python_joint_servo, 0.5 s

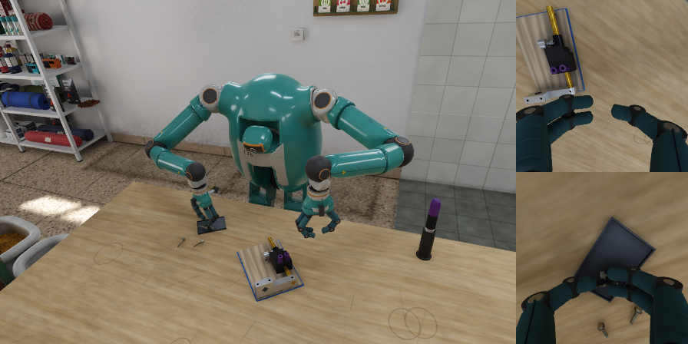R joints 45 50 -53 121 58 -94 0, 339 -171 24, 0 0 -100, 33 94 0, 14, tips 0 -16 130, 12 15 130, -12 15 130. L joints 56 68 -37 107 81 -100 -14, 439 309 173, 0 0 -100, -50 87 0, 22, tips 0 20 129, 12 -19 131, -12 -19 131. Torso joints 478. Base. Camera 1220 502 906, -77 -37 -53, -38 92 -9
right.servo_j([0.791, 0.871, -0.934, 2.108, 1.006, -1.649, -0.003])
right.gripper.move(0.014)
right.move_thumb(0.000, -0.016, 0.130)
right.move_index(0.012, 0.015, 0.130)
right.move_middle(-0.012, 0.015, 0.130)
left.servo_j([0.971, 1.190, -0.651, 1.868, 1.417, -1.741, -0.251])
left.gripper.move(0.022)
left.move_thumb(0.000, 0.020, 0.129)
left.move_index(0.012, -0.019, 0.131)
left.move_middle(-0.012, -0.019, 0.131)
torso.move(0.478)
base.move(0.000, 0.000, 0.000)

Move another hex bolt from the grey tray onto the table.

right.servo_j([0.778, 0.862, -0.947, 2.088, 0.983, -1.628, -0.013])
right.move_index(0.012, 0.015, 0.131)
right.move_middle(-0.012, 0.015, 0.131)
left.move_index(0.012, -0.019, 0.130)
